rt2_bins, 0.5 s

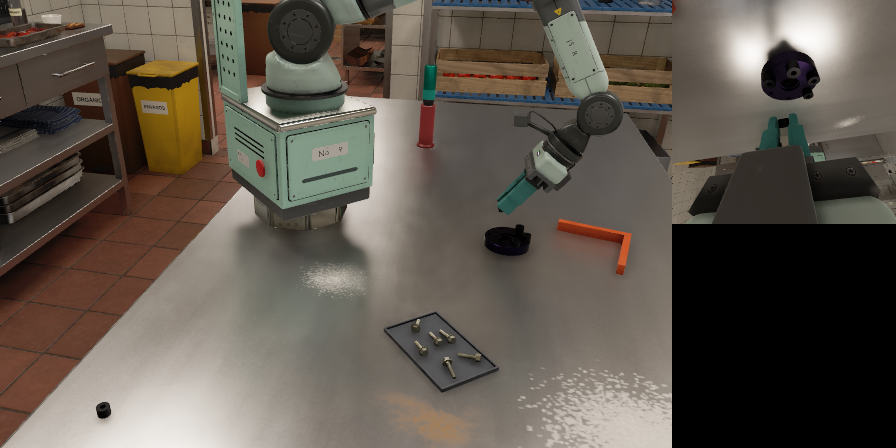R 263 -322 839, -42 41 -81, -70 -71 0, 15. Camera -540 -1012 1318, 47 76 -46, 85 -53 0

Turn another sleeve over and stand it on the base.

0 136 133 103 131 133 125 254
